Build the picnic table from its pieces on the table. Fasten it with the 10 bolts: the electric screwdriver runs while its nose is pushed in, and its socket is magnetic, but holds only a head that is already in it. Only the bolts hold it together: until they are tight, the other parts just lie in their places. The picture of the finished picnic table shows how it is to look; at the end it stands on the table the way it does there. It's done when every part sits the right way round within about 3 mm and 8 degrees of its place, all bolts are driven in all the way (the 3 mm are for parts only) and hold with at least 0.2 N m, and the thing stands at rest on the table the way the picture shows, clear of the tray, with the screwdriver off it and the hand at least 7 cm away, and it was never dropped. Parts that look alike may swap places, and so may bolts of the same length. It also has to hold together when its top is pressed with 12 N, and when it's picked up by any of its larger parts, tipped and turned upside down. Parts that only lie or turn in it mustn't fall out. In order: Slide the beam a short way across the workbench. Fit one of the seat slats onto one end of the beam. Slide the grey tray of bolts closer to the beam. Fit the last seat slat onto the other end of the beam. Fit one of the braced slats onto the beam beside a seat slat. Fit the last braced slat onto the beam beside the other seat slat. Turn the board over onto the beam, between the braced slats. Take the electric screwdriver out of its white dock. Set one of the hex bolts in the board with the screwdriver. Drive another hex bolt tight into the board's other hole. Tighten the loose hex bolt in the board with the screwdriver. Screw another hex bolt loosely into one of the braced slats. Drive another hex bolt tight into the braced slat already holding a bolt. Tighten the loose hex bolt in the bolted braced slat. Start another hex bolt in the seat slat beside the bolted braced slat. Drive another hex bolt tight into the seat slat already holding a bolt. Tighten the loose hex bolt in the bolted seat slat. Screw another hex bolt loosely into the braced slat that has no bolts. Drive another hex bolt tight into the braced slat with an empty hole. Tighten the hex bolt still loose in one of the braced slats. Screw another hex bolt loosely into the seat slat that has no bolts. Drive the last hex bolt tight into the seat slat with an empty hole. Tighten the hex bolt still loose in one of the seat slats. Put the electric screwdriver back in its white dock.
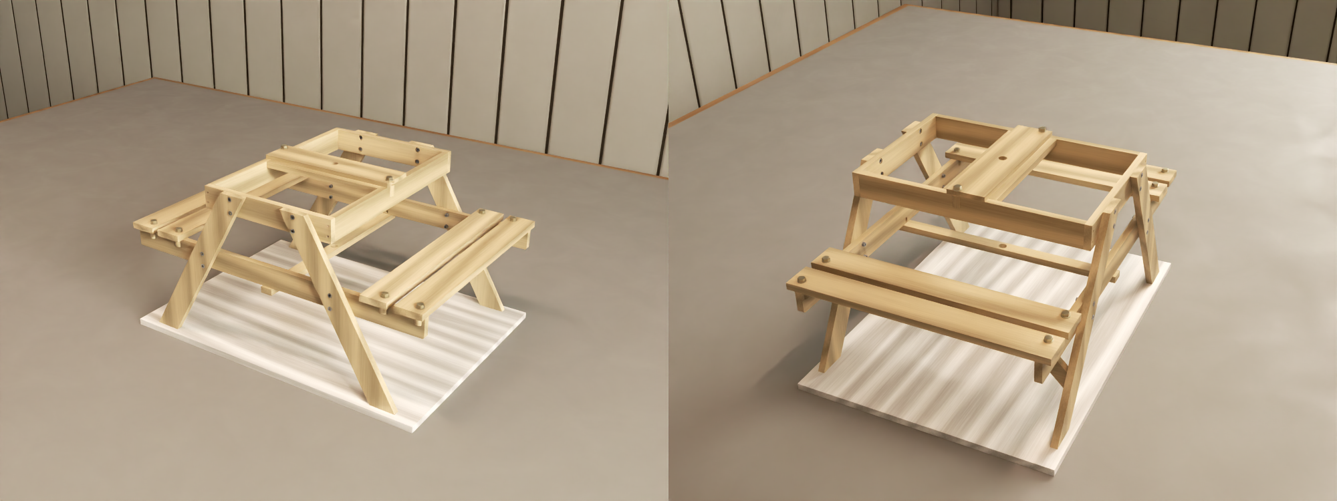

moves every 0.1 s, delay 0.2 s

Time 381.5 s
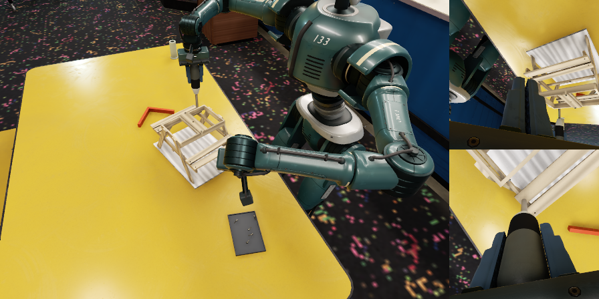C545 R469659506500600500402500480036e498607577 L510646382509581558401500515001e580605342

R500502501
R500498501
R499497503499500499500
R496499507495500497500
R494500511492500495500
R492502514489500493500
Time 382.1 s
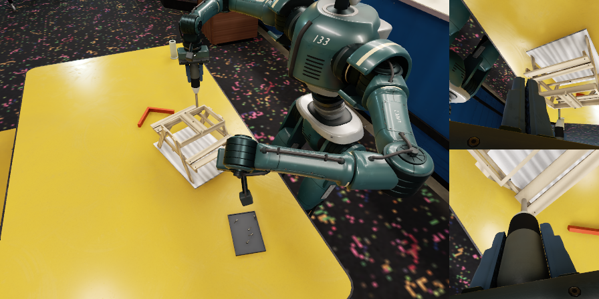C545 R468658507500600499402500480036e498607577 L510646382509581558401500515001e580605342

R491503516488500493500
R491504516488500492500
R492505515488500493500
R493504514490500494500
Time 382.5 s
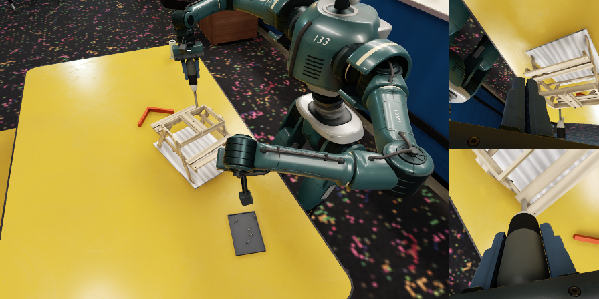C545 R465658513510598482402506479036e504607583 L510646382509581558401500515001e580605342

R495503510493500496500
R497500505497500498500
R499497503
R499493503
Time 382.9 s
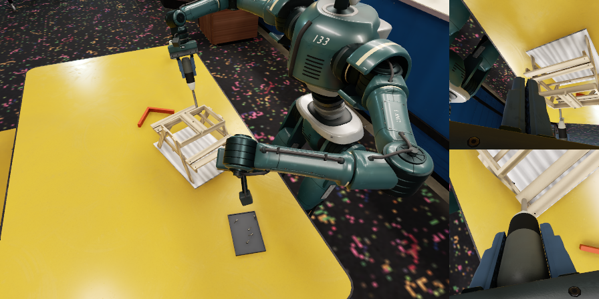C545 R461660519520592466403513478036e508608587 L510646382509581558401500515001e580605342

R498486503
R497478504
R500472500500503499500
R506469488499510498500
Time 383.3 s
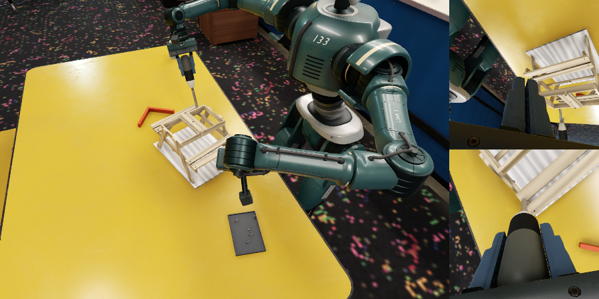C545 R461658520520592466403513478036e509607587 L510646382509581558401500515001e580605342

R513470475498517497500
R516472467497521496500 L501500500
R517474464497522495500
R518475463497523494500e496493497
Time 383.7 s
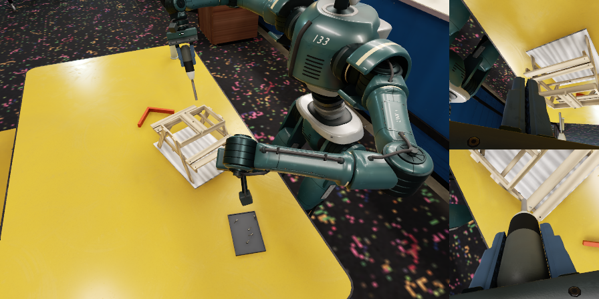C545 R464644513516591462401516495036e509605587 L510646382509581558401500515001e580605342

R518476463496523494500
R517478464495523494500
R517479465495522493500 L498501504
R517477465494522492500 L493499513
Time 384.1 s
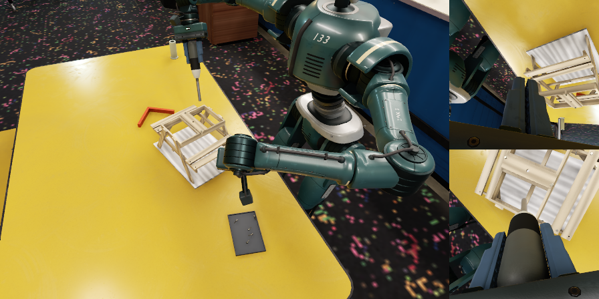C545 R471635500510588454406523524036e507603586 L510646382509581558401500515001e580604342

R517477464493522491500 L487498523
R518477464493522491500e487491488 L482497533
R519477464493521491500 L478496539
R519479463493520490500 L477496542
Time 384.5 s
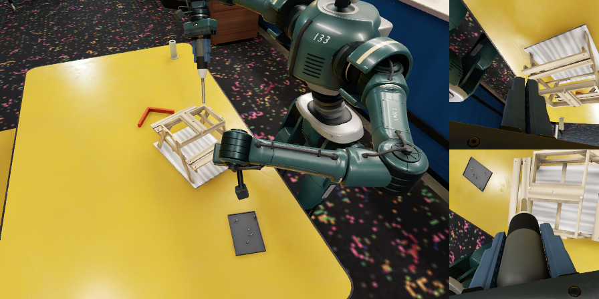C545 R479626485502584445422536551036e503602582 L507646388509581558401500515001e576604343

R518479463492520490500e483489479 L477496543500500500500
R517478464492520490500 L477495542e467500517
R516479467492518490500 L480493540
R514482472492515491500 L486490534
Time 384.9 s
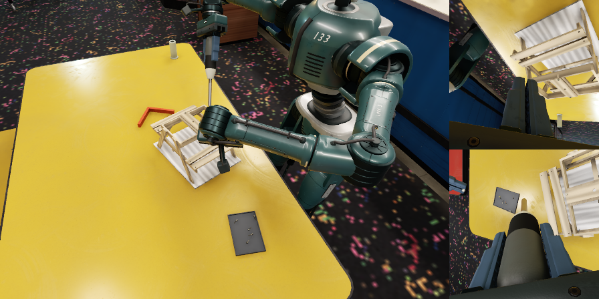C545 R487617469495578437446551567036e495597574 L497645405510581558401501515001e563605348

R511488479494512492500 L493491527
R508490484496508494500 L498490517
R505493489497505497500 L501493509
R503497495498503499500 L501496503
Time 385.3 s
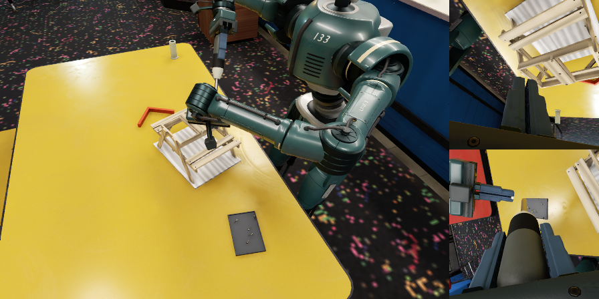C545 R494610457490572432470563571036e490591565 L490641420510581558401501515001e552603355

R501499499
hold
hold
hold
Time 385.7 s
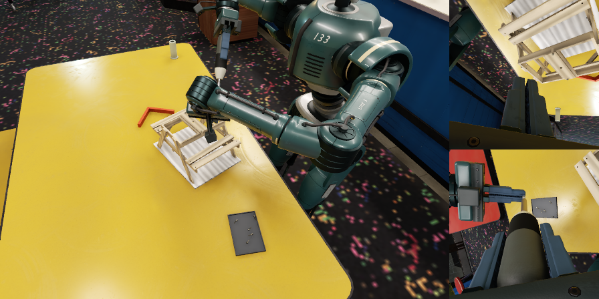C545 R495608454489571430476566571036e488590562 L490639423509581558401501515001e551602355

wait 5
L500498502
L501495505
L502493507
L501494506
L501495503
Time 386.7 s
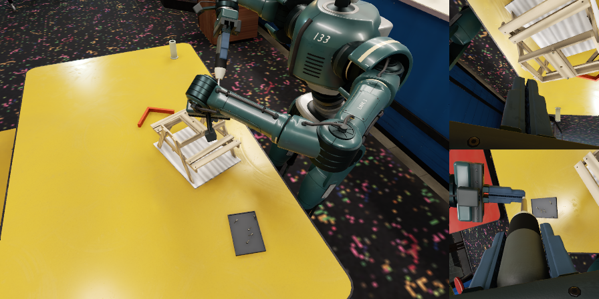C545 R495608454489571430476566571036e488590562 L490638423509581558401501515001e551602355

L501496502
R500499500500496504500 L501496502
R500499500502488511500 L501497503
R500500500503481518500 L501498503
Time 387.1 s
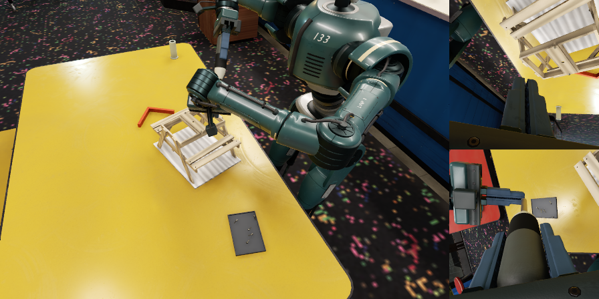C545 R495608454489571430476566571036e488590562 L491636425509581558401501515001e551601356

R500500499504477523500 L501498502
R500500498504475525500
R500501498504474526500 L500498502
R500501499504474525500 L499499502
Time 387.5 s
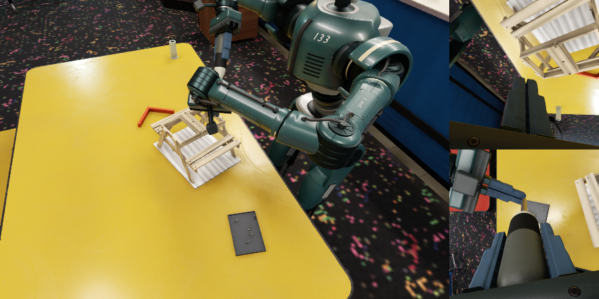C545 R495608454489571430444554563036e488590562 L491635426509581558401501515001e551600356

R500501499504477523500 L498498502
R500501499502487513500 L499497501
R501501499499503497500e501498501 L501497500
R501501499497515484500 L502497500
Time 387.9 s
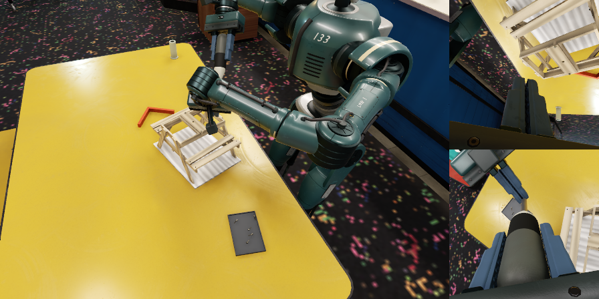C545 R494608453488571430409521536036e488591561 L491635426509581557401501515001e550600356

R500501499496523477500 L502497501
R499501500496526474500 L502498503
R500501499496527474500 L501500504
R500501499496526475500 L500500504
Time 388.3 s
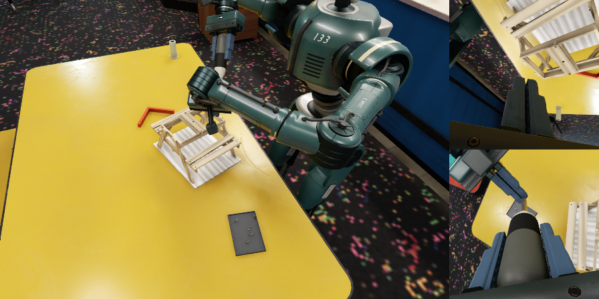C545 R495608453489571430423539551036e488591562 L491635425509581557401501515001e551600356

R500500498495523478500 L499499503
R500500499496517483500 L499498502
R500501499498509492500
Re501497500 L501498501
